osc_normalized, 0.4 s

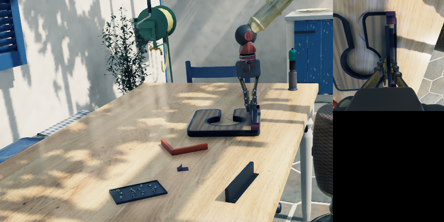R 411 224 77, -4 0 -100, -98 -18 4, 9. Base. Camera 6 2071 591, 37 -89 -26, -93 -36 -8

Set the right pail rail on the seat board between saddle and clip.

[-0.004, 0.004, -0.034, 0.000, 0.000, 0.000, 1.00, 0.000, 0.000, 0.000]
